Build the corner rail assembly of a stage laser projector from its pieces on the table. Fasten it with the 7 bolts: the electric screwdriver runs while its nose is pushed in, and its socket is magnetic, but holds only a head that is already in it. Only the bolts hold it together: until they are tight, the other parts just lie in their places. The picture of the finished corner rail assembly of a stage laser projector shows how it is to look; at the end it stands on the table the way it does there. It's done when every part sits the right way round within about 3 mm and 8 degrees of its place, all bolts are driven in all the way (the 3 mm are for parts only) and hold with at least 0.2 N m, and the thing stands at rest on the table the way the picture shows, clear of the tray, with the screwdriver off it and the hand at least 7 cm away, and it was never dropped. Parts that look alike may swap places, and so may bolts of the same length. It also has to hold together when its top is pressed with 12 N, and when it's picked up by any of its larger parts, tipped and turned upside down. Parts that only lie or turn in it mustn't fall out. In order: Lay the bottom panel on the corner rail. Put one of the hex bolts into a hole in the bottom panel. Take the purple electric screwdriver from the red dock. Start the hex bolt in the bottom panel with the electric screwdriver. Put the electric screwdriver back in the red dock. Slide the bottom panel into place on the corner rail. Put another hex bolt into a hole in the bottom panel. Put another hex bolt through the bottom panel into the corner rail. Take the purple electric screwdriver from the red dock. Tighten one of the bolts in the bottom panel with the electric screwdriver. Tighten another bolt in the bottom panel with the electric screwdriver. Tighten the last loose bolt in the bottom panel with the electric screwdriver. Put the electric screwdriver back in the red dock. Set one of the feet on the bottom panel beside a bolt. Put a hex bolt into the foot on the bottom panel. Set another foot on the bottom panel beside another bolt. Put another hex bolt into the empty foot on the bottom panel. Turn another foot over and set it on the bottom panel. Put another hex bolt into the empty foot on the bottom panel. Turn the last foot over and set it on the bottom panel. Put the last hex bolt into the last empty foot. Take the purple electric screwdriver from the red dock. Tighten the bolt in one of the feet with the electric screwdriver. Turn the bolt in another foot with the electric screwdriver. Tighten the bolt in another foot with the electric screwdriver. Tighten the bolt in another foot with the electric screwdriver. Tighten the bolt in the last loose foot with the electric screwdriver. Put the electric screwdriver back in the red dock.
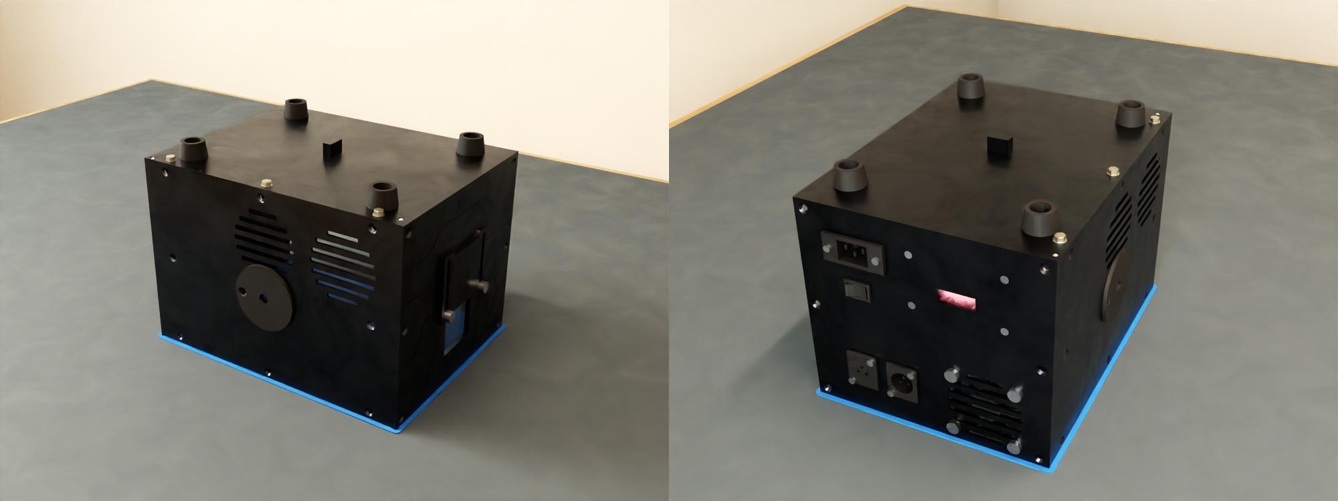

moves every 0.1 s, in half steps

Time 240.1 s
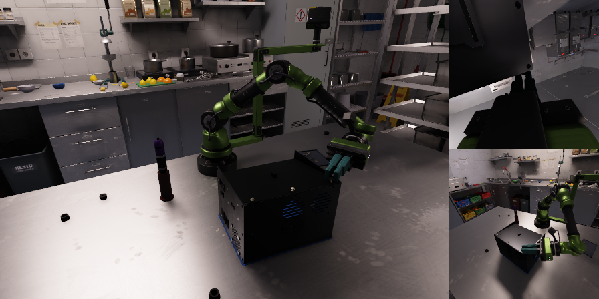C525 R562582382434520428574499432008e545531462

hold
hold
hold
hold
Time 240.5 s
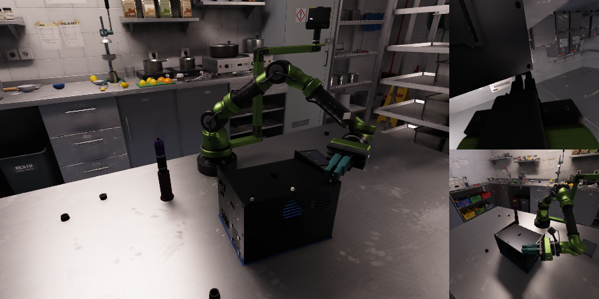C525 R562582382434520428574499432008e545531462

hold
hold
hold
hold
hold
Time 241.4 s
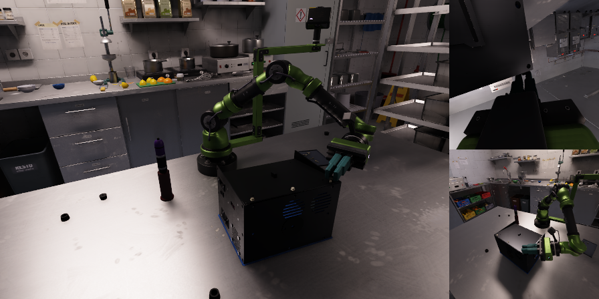C525 R562582382434520428574499432008e545531462

hold
hold
hold
hold
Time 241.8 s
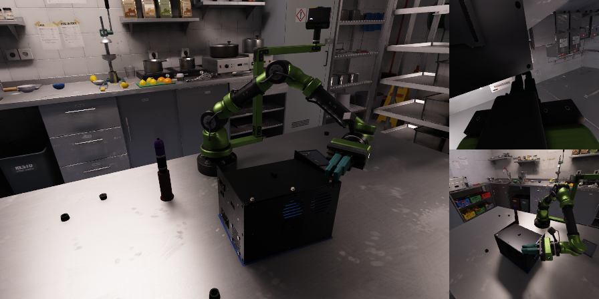C525 R562582382434520428574499432008e545531462

hold
hold
hold
hold
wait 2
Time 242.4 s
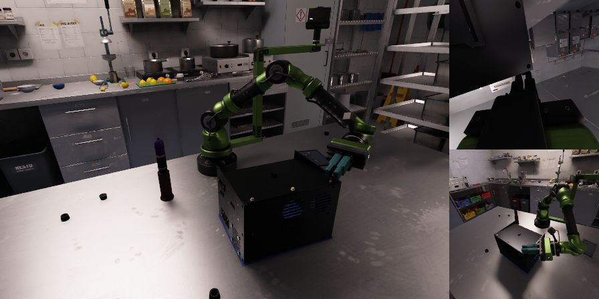C525 R562582382434520428574499432008e545531462

hold
hold
hold
hold
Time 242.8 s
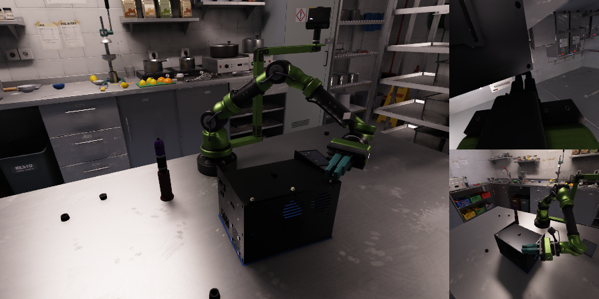C525 R562582382434520428574499432008e545531462

hold
hold
hold
hold
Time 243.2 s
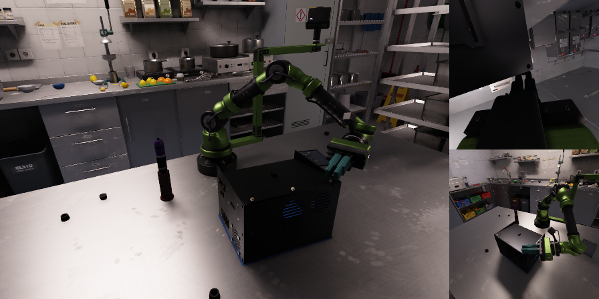C525 R562582382434520428574499432008e545531462

hold
hold
hold
hold
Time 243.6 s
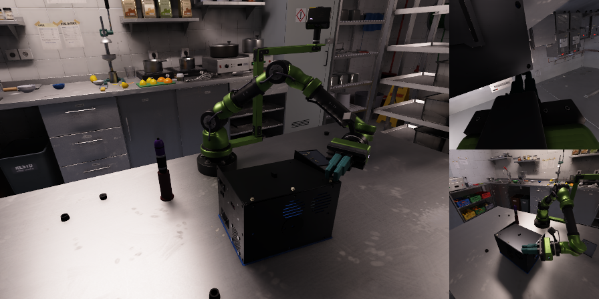C525 R562582382434520428574499432008e545531462

hold
hold
hold
hold
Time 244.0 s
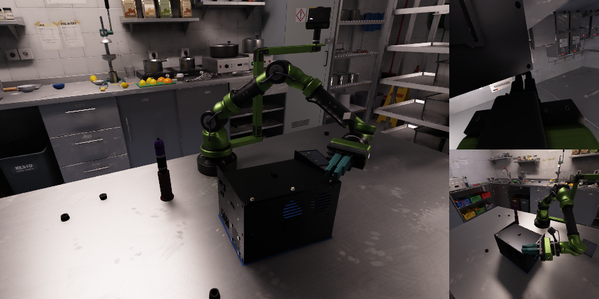C525 R562582382434520428574499432008e545531462

hold
hold
hold
hold
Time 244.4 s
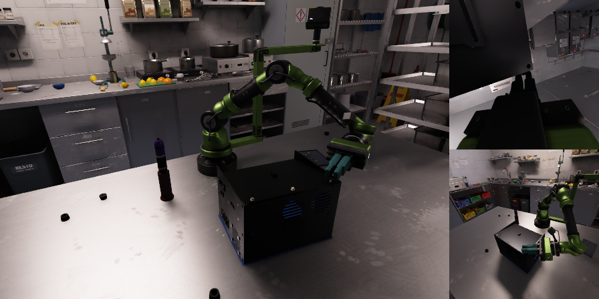C525 R562582382434520428574499432008e545531462

hold
hold
hold
hold
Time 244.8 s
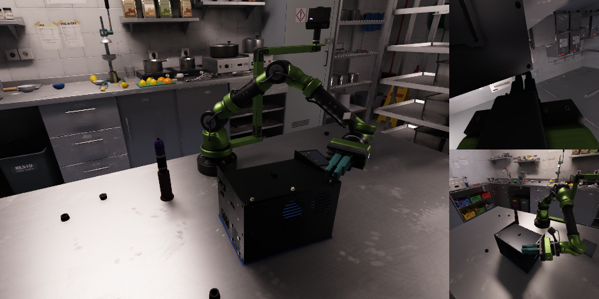C525 R562582382434520428574499432008e545531462

hold
hold
hold
hold
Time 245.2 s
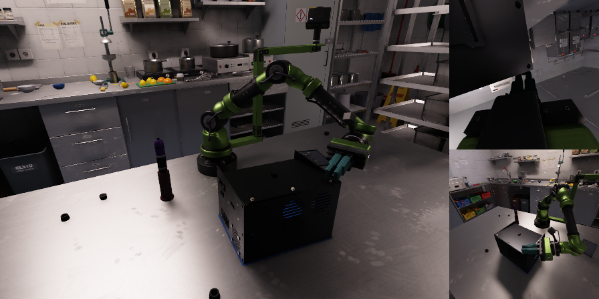C525 R562582382434520428574499432008e545531462

hold
hold
hold
hold
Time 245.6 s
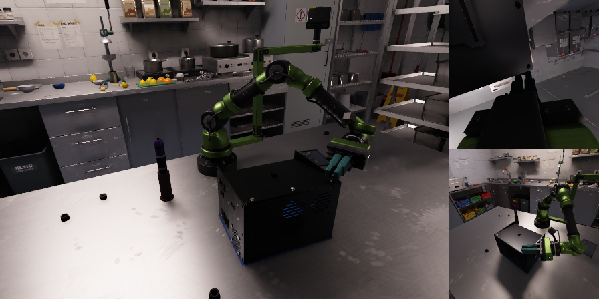C525 R562582382434520428574499432008e545531462

hold
hold
hold
hold
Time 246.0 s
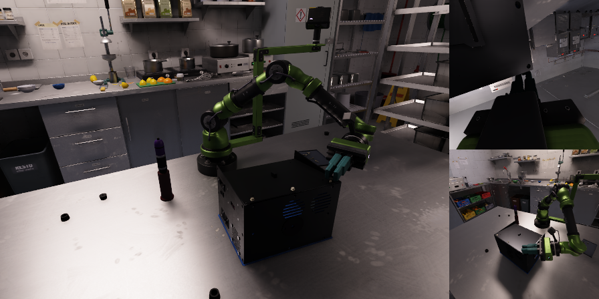C525 R562582382434520428574499432008e545531462

hold
hold
hold
hold
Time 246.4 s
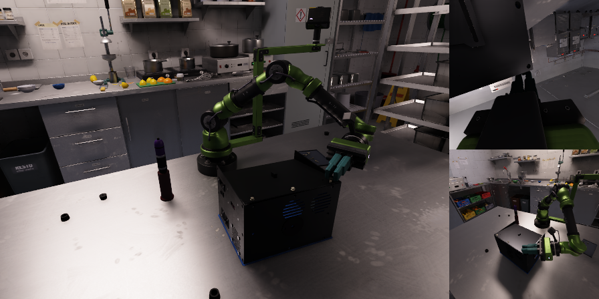C525 R562582382434520428574499432008e545531462

hold
hold
hold
hold
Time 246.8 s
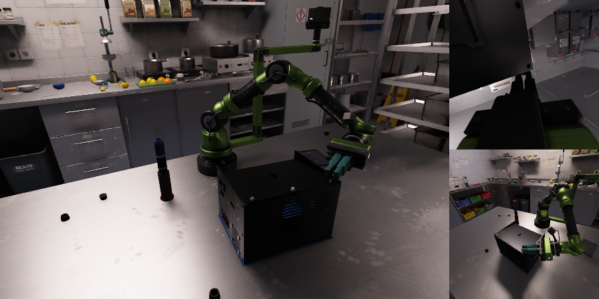C525 R562582382434520428574499432008e545531462

R500500500500500500514
R500500500500500500508
hold
hold
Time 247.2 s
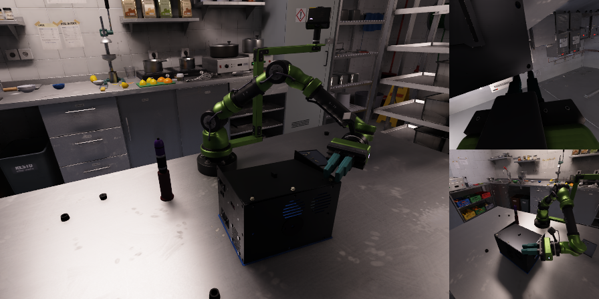C525 R562582382434520428574499432016e545531462

hold
hold
hold
hold
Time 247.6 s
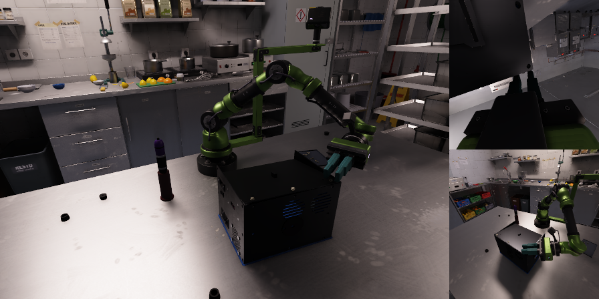C525 R562582382434520428574499432016e545531462

R501498502
R501494502
R499488503502502499500
R490478503502504499500
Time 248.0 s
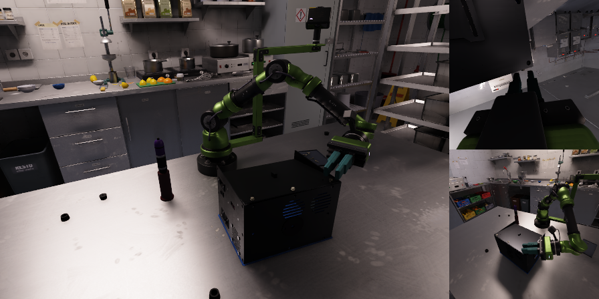C525 R562580383433521428573500432016e545530462

R478468502504508500540
R455462499508516498540
R434456496511522495540
R415458495513526494540e455464488
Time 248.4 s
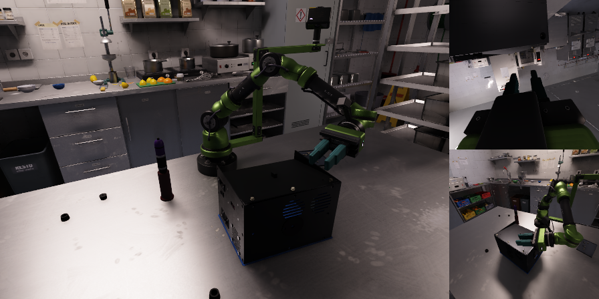C525 R553573382427525437566502425029e540525462

R403462498514530492531
R396468502514532489500
R392472507516534488500
R391476513517534485500
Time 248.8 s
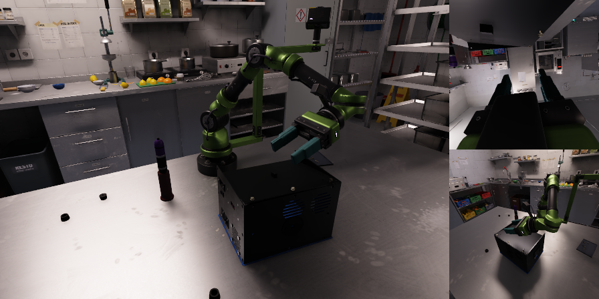C525 R532565382417537458548507412060e529518460

R392480519516534483500
R393484525515534482500
R394488529514536480500
R397490534512536477500
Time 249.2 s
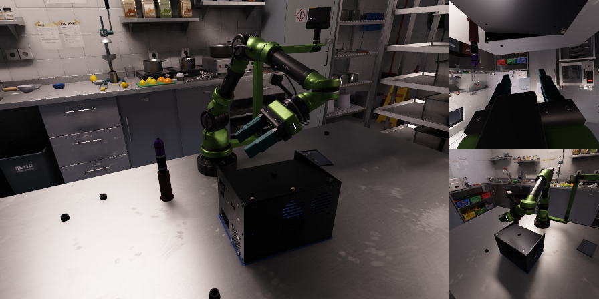C525 R506562388416553488523513404060e518512460

R398492541511536475500
R401496546509534473500
R406498550508534471500
R411500554505536469500
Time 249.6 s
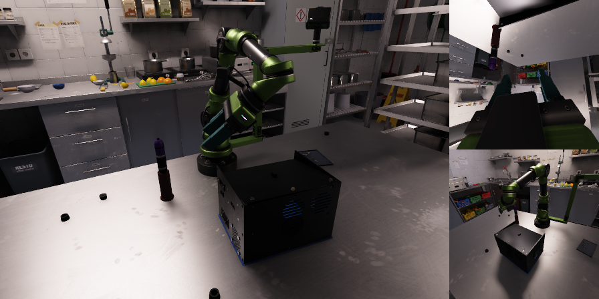C525 R487561396427568509504517402060e506506463

R415502556502536468500
R420504560500536465500
R423506563496536463500
R429508564492536463500
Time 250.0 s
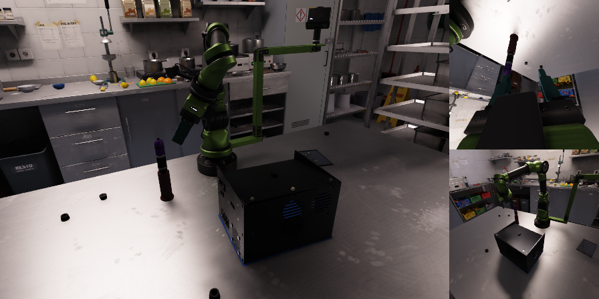C525 R468562410455585526480519404060e495502471

R432510565489536462500
R439510565484536463500
R445510564480536463500
R451512562475536463500
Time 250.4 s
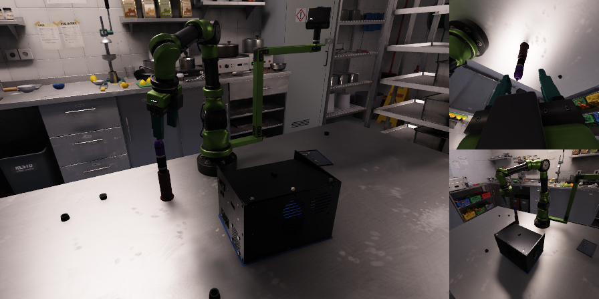C525 R456564422484596524462517409060e488500482

R455514560474536464500
R458518558470536467500
R462520553465536470500
R468524548463536473500
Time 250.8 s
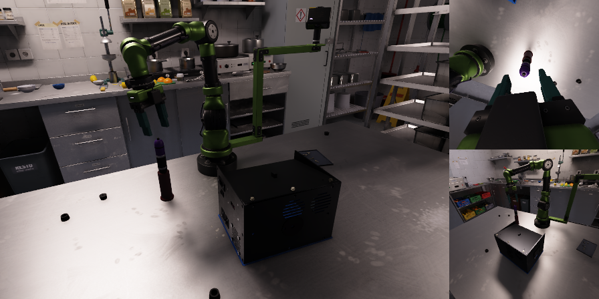C525 R446568435515599498440508421060e484500495

R471526541465534477500
R476528533468530482500
R482526525473524486500
R489522516480516491500
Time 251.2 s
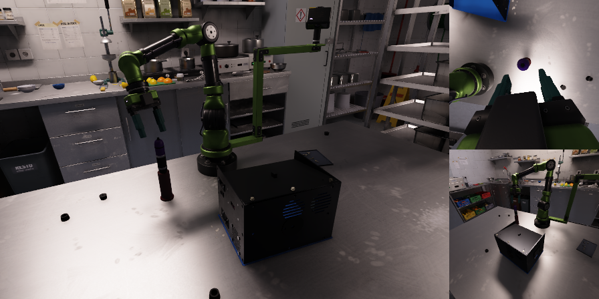C525 R441574442526593473425501433060e484502505

R495516510490510495500
R499510505496504498500
hold
R500502500500500500500
hold
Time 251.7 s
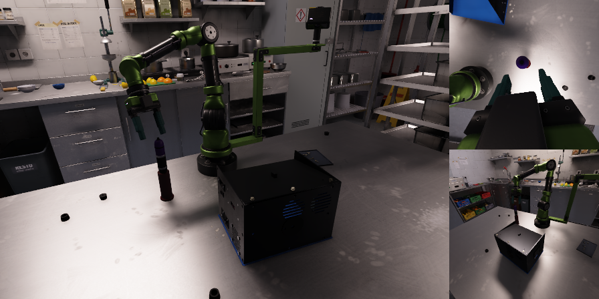C525 R441576443526591469424500436060e484502507

hold
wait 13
R501504497
R504512495
R508522490
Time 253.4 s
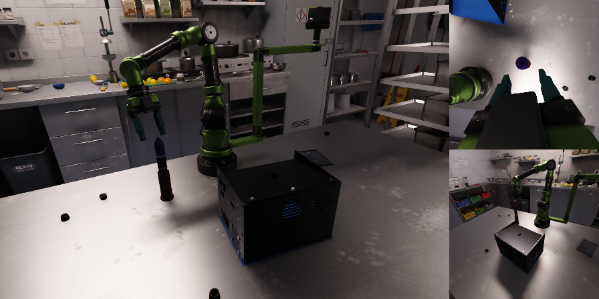C525 R441577442526591469424500436060e484502506

R511534487
R516544483
R516550483
R516552483
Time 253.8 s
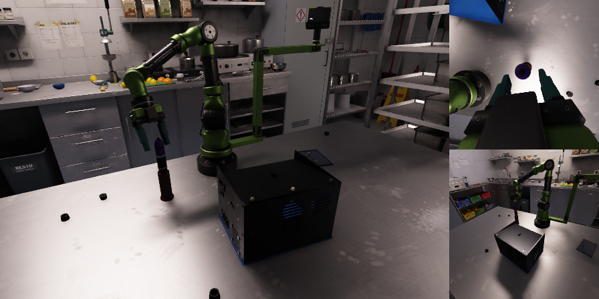C525 R444586439527591469424500435060e484501502

R514546484
R511538487
R507526489
R506518494
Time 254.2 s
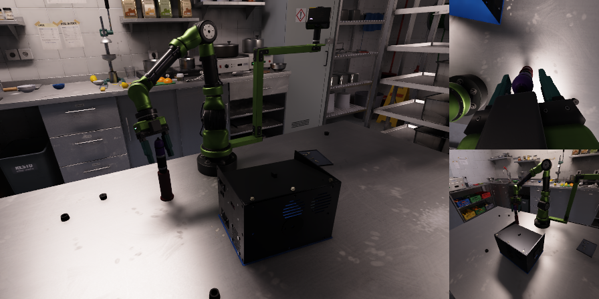C525 R447594436527591469424501435060e483500495

R502510496
hold
hold
R500500500500500500460
R500500500500500500460
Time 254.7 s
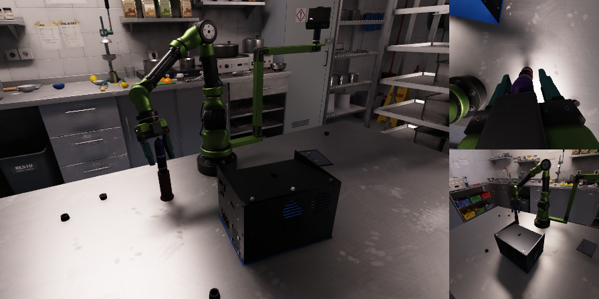C525 R447596435526591469424500435060e483500493

R500500500500500500460
R500500500500500500460
R500500500500500500460
R500500500500500500490
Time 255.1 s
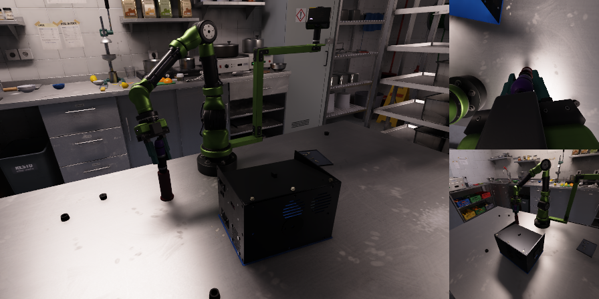C525 R447596435526591469424500435035e483500493

R500500500500500500490
R500500500500500500490
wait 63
R500498500
R500494500
R500488500
R500476500
R500462500
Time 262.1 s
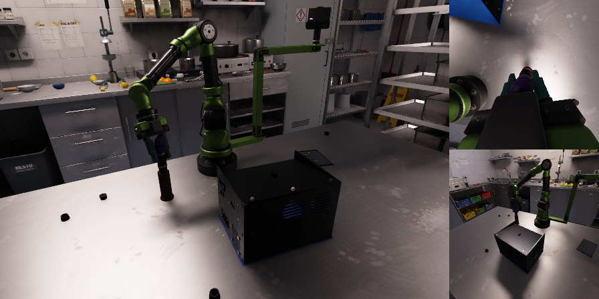C525 R447594436526591469424500435035e483500496

R500448500
R500436500
R501424497
R501416495
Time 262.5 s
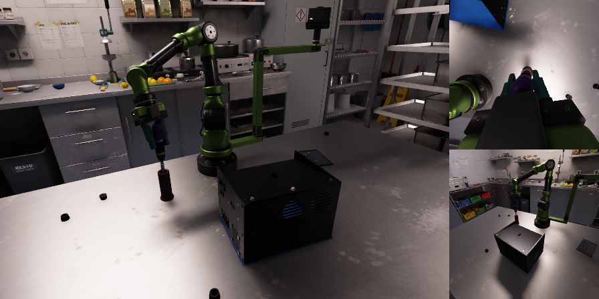C525 R447580435526592469424500436035e484502505

R510414485499502498500
R518416472
R531426455500504500500
R544438438498506501500
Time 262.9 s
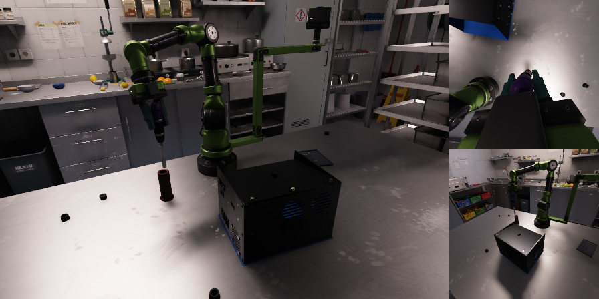C525 R451563430526591469422500437035e484502509

R555450425497508499500
R560456417499510498500
R563464415499510498500
R565470414499508498500
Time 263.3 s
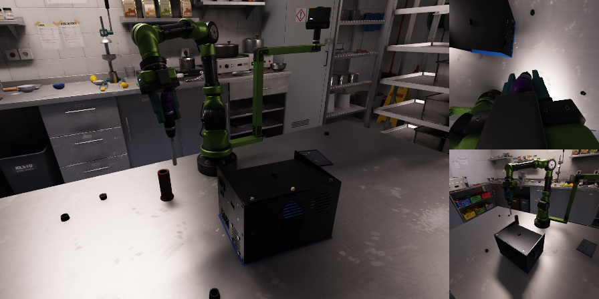C525 R464553413524591467418501442035e485501502

R565474414500508500500
R566476413498510501500
R566480413497510499500
R568482412499510498500
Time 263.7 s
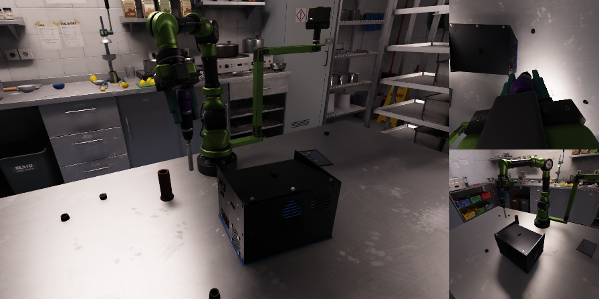C525 R478548395522591465415501448035e487500490

R569486414499510498500
R571488417498508501500
R570490422498508501500
R566494427497508499500
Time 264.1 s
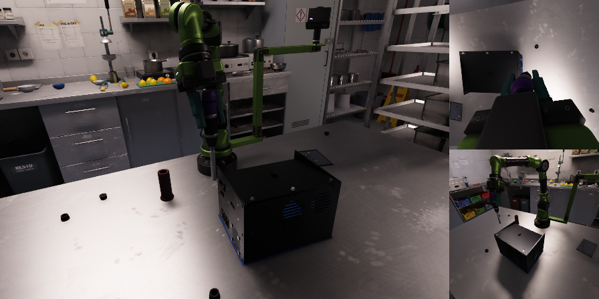C525 R494546378520591464411501454035e490501475

R558498441497506499500
R546500456498504501500
R532500471500504500500
R520500483
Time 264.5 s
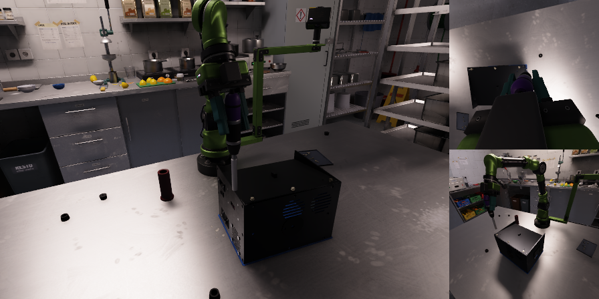C525 R504546368518591463410501457035e494504466

R511498491
hold
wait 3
R500500500
hold
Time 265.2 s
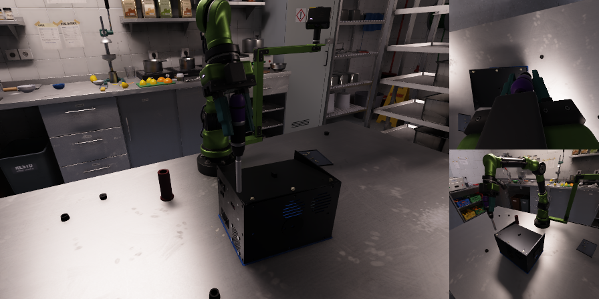C525 R506546367519591463410501457035e495504465

hold
R500498500
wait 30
R502500499
R508500498
R519502496
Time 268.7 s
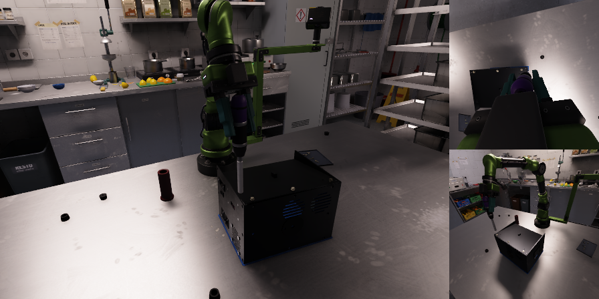C525 R507546366519591463410501457035e495504464

R527506495
R529508494
R527508495
R517508497
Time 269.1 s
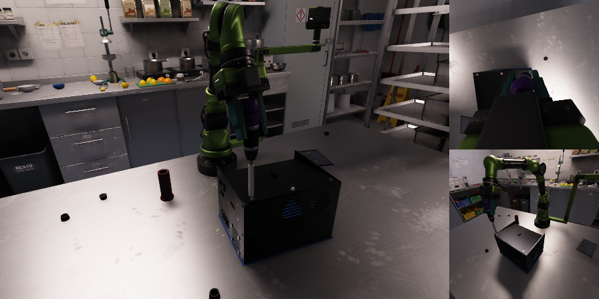C525 R513548365519591463410501457035e496505463

R507508500
R503508501
R502506499
R500504500
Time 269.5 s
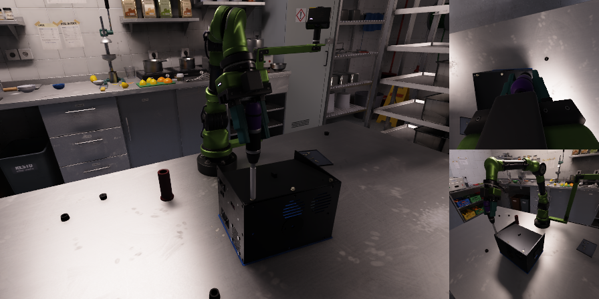C525 R514550365519591463410501457035e497505463

hold
R500504500
R500504500
hold
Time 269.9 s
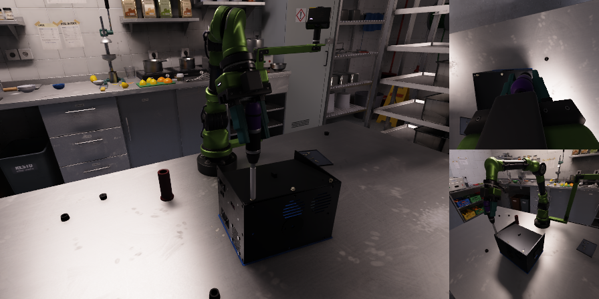C525 R514550365519591462410501457035e497505464

hold
hold
hold
R500506500
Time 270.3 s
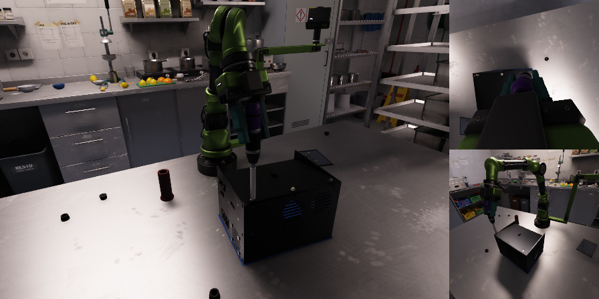C525 R513550365519591462410501457035e497505464

R500508500
R500508500
R500510500
hold
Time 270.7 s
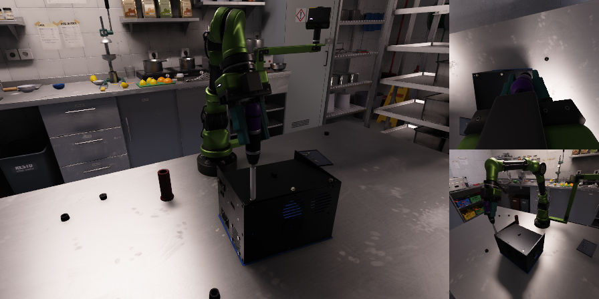C525 R513550365519591462410501457035e497505464

hold
R499510503
hold
R504510502
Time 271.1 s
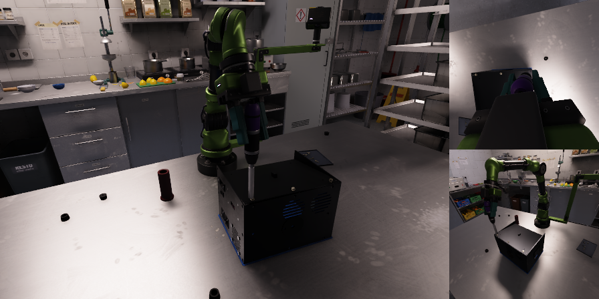C525 R513550365518591463409500458035e497505464

hold
R498510501
R502512503
hold
